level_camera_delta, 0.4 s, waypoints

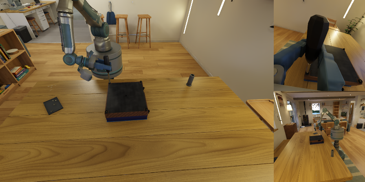R -181 462 759, 96 29 7, 7 3 -100, 31. Base. Camera 1467, 1 67 75, 100 -2 0

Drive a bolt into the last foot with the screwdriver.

R498501500500500500469 B500500500
